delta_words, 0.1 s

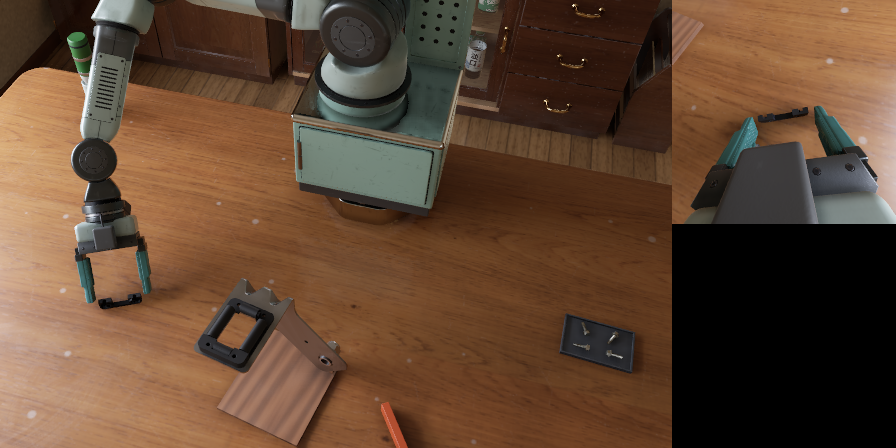R -364 981 674, 14 73 -67, -98 0 -20, 83. Camera 1002, 1 77 64, 100 -1 0

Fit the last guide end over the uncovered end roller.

R right 1 down 1
